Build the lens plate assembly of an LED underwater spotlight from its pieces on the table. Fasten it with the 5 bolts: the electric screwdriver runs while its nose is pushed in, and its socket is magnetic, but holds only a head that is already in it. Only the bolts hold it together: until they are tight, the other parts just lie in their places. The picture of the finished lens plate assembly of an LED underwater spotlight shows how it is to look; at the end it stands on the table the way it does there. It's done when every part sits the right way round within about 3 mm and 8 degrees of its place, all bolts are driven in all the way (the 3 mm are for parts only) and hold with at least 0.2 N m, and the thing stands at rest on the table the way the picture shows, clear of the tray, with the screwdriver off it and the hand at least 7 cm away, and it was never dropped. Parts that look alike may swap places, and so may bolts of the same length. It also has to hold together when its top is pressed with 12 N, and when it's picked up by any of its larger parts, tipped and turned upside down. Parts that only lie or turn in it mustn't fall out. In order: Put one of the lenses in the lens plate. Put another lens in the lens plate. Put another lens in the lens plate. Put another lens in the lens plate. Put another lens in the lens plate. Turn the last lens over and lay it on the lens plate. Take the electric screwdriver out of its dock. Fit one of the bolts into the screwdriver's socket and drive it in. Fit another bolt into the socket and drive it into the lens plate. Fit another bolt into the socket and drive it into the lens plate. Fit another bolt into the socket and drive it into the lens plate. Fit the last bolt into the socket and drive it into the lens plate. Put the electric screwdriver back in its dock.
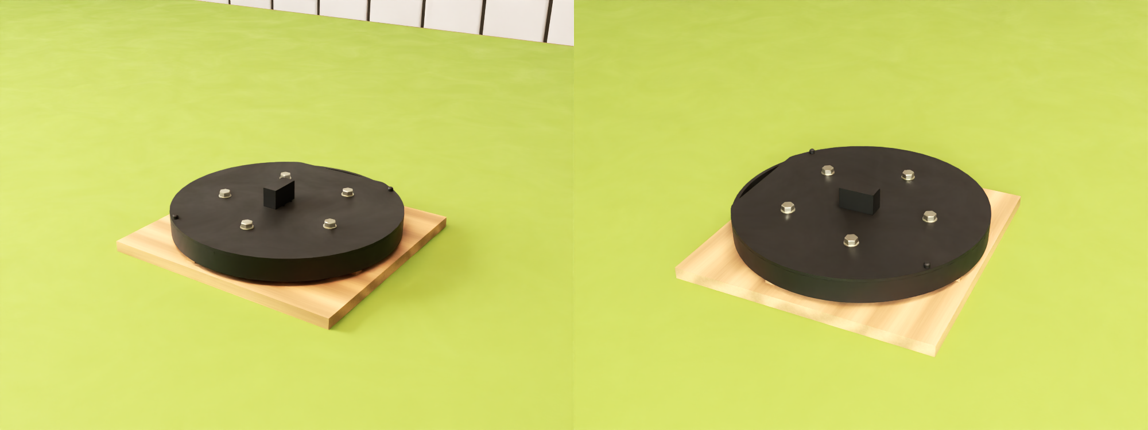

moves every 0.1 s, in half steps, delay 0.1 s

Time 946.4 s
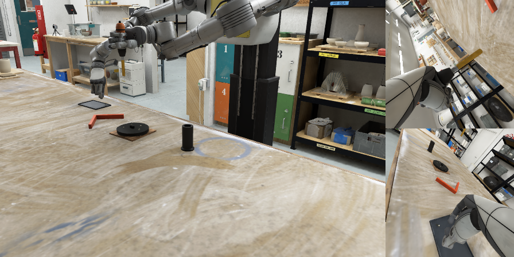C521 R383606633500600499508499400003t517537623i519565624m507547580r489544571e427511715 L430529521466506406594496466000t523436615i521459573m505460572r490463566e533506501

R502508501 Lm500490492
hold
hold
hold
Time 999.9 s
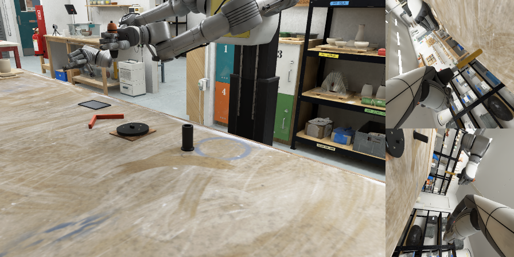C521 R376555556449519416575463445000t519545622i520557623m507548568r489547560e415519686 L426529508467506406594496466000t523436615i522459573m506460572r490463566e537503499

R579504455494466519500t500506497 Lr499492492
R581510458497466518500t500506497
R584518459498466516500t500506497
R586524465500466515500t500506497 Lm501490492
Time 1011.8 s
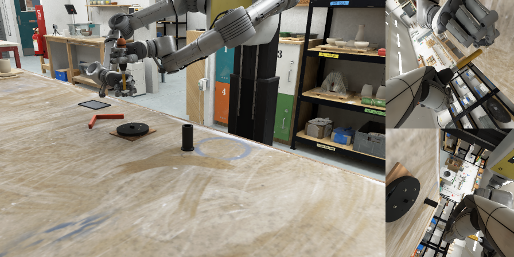C521 R434577538520520404598493519000t519545622i520556623m507548568r489547560e411520652 L430542522466506406594496466000t523436615i522459573m506460572r490463566e533513504

L504498500502496501500r499492493
L505498498502492501500
L507498499501486498500
L511500500501482498500m500490492
L512502503500480500500
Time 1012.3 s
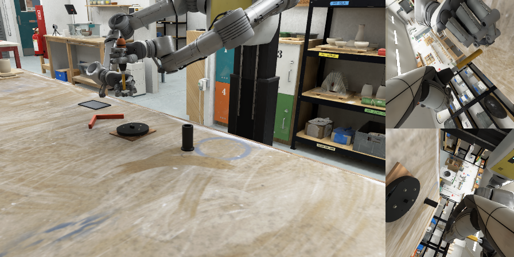C521 R434577538520520404598493519000t519545622i520556623m507548568r489547560e411520652 L431542521473506404596495473000t523436615i522459573m506460572r490463566e531515507

L513502501502478501500
L511500500502478501500
L510498502500482500500
L509498504500486500500
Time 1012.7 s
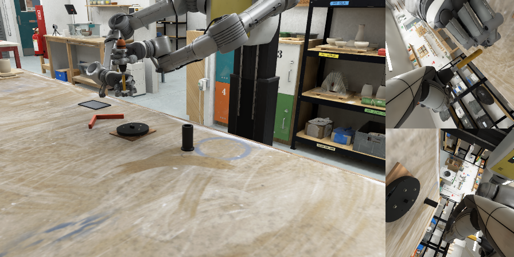C521 R434577538520520404598493519000t519545622i520556623m507548568r489547560e411520652 L433543521488506401599496488000t523436615i522459573m506460572r490463566e527519512

L507498503502490501500m501490492
hold
hold
L503496499500500500500
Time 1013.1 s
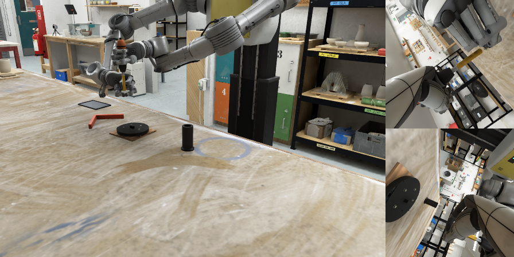C521 R434577538520520404598493519000t519545622i520556623m507548568r489547560e411520652 L434543521494506400600496493000t523436615i522459573m506460572r490463566e526520513

hold
hold
Lm500490492
hold
hold
hold
Lr500492493
Lm499490492
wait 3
L504500500
L504502502
L504504502
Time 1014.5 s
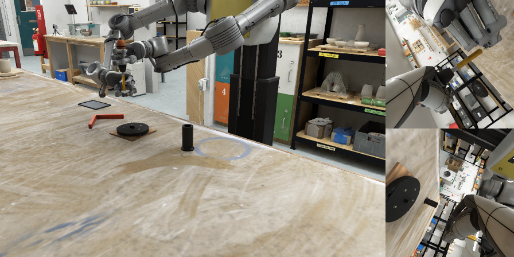C521 R434577538520520404598493519000t519545622i520556623m507548568r489547560e411520652 L434544521494506400600495493000t523436615i522459573m506460572r490463566e526520513

L504504502
L503504499
L503502499e496496500
L504502500m500491491
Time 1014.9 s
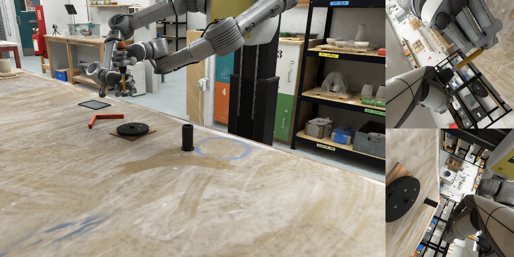C521 R434577538520520404598493519000t519545622i520556623m507548568r489547560e411520652 L434545521494506400600496493000t523436615i522459573m506460572r490463566e526521513

L504500502r499492494
hold
L504500500502498501500
Lm501490492
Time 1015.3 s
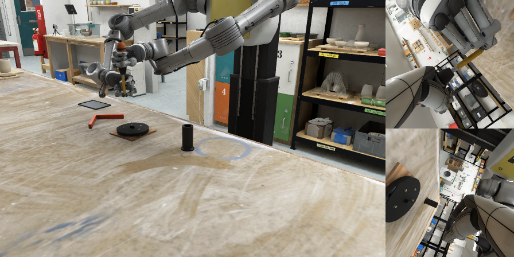C521 R434577538520520404598493519000t519545622i520556623m507548568r489547560e411520652 L434545521494506400600496493000t523436615i522459573m506460572r490463566e526521514

L506498500500496500500
L506498502500496500500
L506498502500494500500
L506498502500494500500
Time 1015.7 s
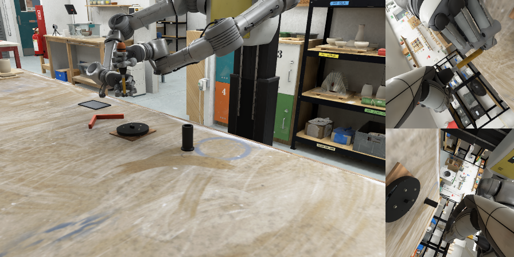C521 R434577538520520404598493519000t519545622i520556623m507548568r489547560e411520652 L435546521496506400600496496000t523436615i522459573m506460572r490463566e525521515

L504498502500494500500r499492493
Lm500490492
L503498499502498501500
L503498497502502501500
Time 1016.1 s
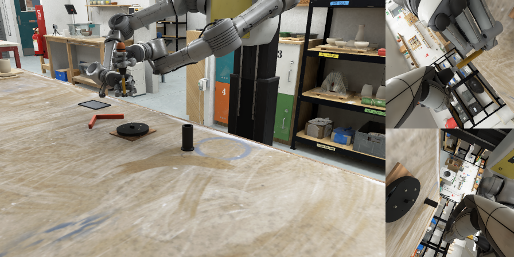C521 R434577538520520404598493519000t519545622i520556623m507548568r489547560e411520652 L435546521500506400600495499000t523436615i522459573m506460572r490463566e525522516

L503498499500506500500
L500498500499510502500
Ri501494497 L498498499499516502500
L497498501500516500500
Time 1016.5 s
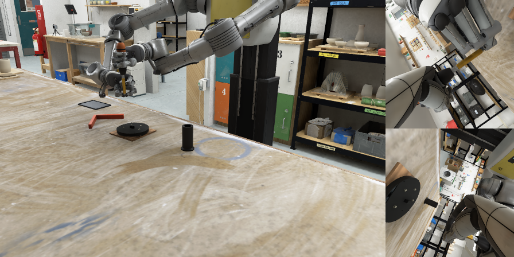C521 R434577538520520404598493519000t519545622i520556623m507548568r489547560e411520652 L434546521495506400600496494000t523436615i522459573m506460572r490463566e527521513

L500498500500512500500
L504498502500502500500m499490492
L508498501500492500500
L507498503500488500500r500492493
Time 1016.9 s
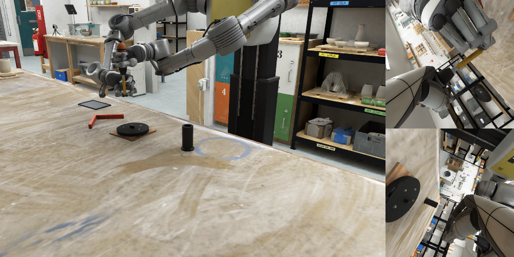C521 R435577538520520404598493519000t519545622i520556623m507548568r489547560e411520652 L434546521489506401599495489000t523436615i522459573m506460572r490463566e527521512

L506496502
hold
L504496500
hold
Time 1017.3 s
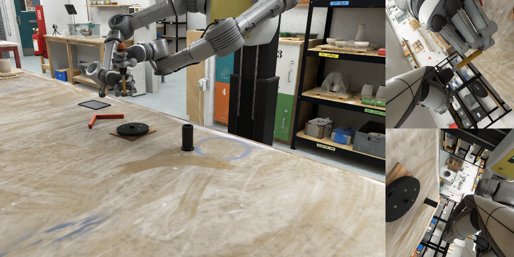C521 R434577538520520404598493519000t519545622i520556623m507548568r489547560e411520652 L434546521494506400600495493000t523436615i522459573m505460572r490463566e527521513

Lm500490492
hold
L502494501
L502492501
L502488501r499492493
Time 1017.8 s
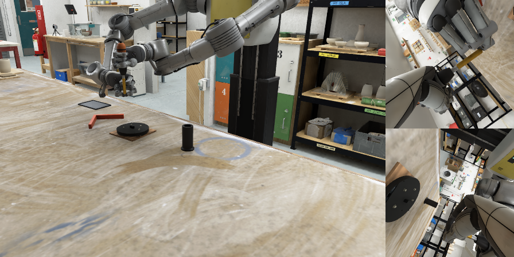C521 R434577538520520404598493519000t519545622i520556623m507548568r489547560e411520652 L434546521494505400600495493000t523436615i522459573m506460572r490463566e526521514

L504486502
L504486502m501490492
Rt500505498i501495498 L504486500e496490498
Rt500506497i501494497r500499500 L503486499
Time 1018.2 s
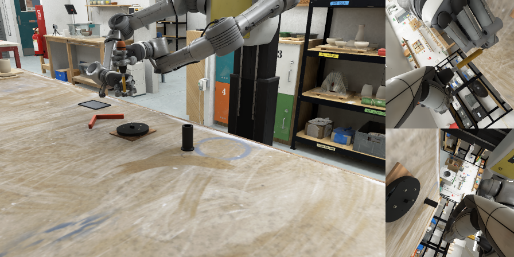C521 R434577538520520404598493519000t519546622i520556623m507548568r489547560e411520652 L434544521494506400600495493000t523436615i522459573m506460572r490463566e526520513

Rt500506497 L503486499
Rt500507497 L504488500
Rt500507497 L504490500
Rt500507497m500501500 Lm500491491
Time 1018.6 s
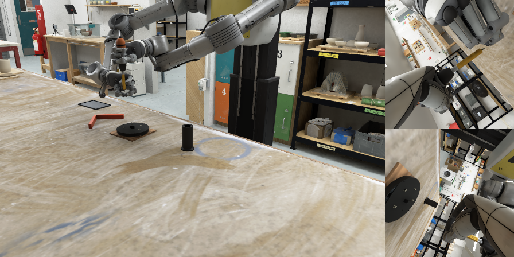C521 R434577538520520404598493519000t519545622i520556623m507548568r489546560e411520652 L434542521494506400600495493000t523436615i522459573m506460572r490463566e526519512

Rt500507497r500501500
Rt500507497
Rt500507497 Lm499490492
Rt500507497
Rt500507497
Rt500507497
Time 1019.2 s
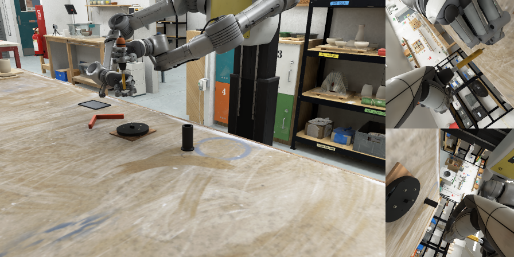C521 R434577538520520404598493519000t519546622i520556623m507549568r489547560e411520652 L434541521494506400600495493000t523436615i522459573m506460572r490463566e526519512

Rt500507497
Rt500507497
Rt500507497
Rt500507497 Lm500490492
Rt500507497
Rt500507497
Rt500507497
Rt500507497
Rt500507497
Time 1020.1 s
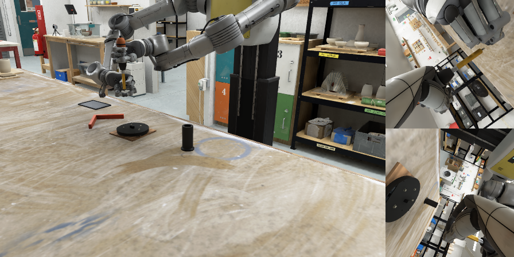C521 R434577538520520404598493519000t519546622i520556623m507549568r489547560e411520652 L434541521494506400600495493000t523436615i522459573m506460572r490463566e526519512

Rt500507497
Rt500507497
Rt500507497
Rt500507497
Rt500507497 Lm501490492
Rt500507497
Rt500507497
Rt500507497
Rt500507497
Rt500507497
Rt500507497 Lm500490492
Rt500507497
